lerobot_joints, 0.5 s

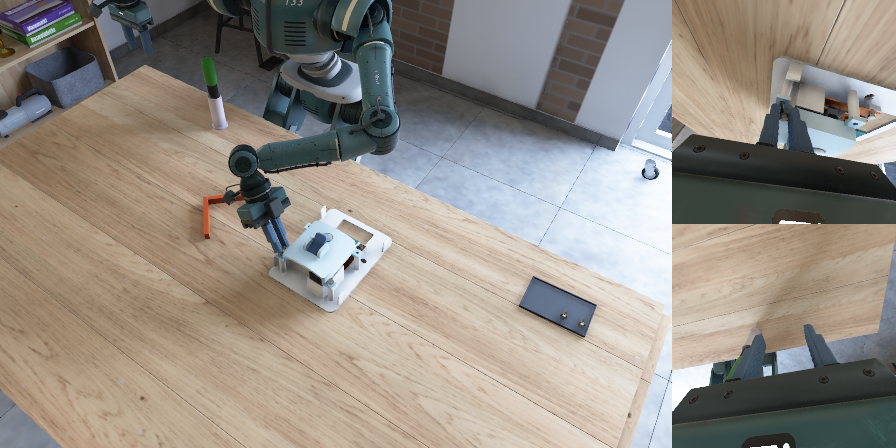R joints 140 75 -123 126 -70 96 49, 329 -310 266, 0 1 -100, 0 -100 -1, 53. L joints 70 40 -79 86 -132 102 -49, 542 323 89, 14 51 -85, -99 6 -12, 13. Torso joints 352. Base. Camera 1105 866 1027, -55 -38 -75, -57 82 0
{"right_j1.pos": 140.4, "right_j2.pos": 74.7, "right_j3.pos": -122.8, "right_j4.pos": 126.5, "right_j5.pos": -70.5, "right_j6.pos": 95.9, "right_j7.pos": 49.4, "right_grip.pos": 48, "left_j1.pos": 70.5, "left_j2.pos": 40.1, "left_j3.pos": -79.2, "left_j4.pos": 85.5, "left_j5.pos": -132.4, "left_j6.pos": 102.1, "left_j7.pos": -49.1, "left_grip.pos": 12, "t1.pos": 352.1, "forward.pos": 0.0, "left.pos": 0.0, "turn_left.pos": 0.0}

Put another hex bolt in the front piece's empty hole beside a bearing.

{"right_j1.pos": 140.4, "right_j2.pos": 74.6, "right_j3.pos": -122.8, "right_j4.pos": 126.5, "right_j5.pos": -70.5, "right_j6.pos": 95.9, "right_j7.pos": 49.4, "right_grip.pos": 48, "left_j1.pos": 72.7, "left_j2.pos": 34.3, "left_j3.pos": -79.9, "left_j4.pos": 73.2, "left_j5.pos": -126.5, "left_j6.pos": 106.6, "left_j7.pos": -58.6, "left_grip.pos": 0, "t1.pos": 352.1, "forward.pos": 0.0, "left.pos": 0.3, "turn_left.pos": 0.0}
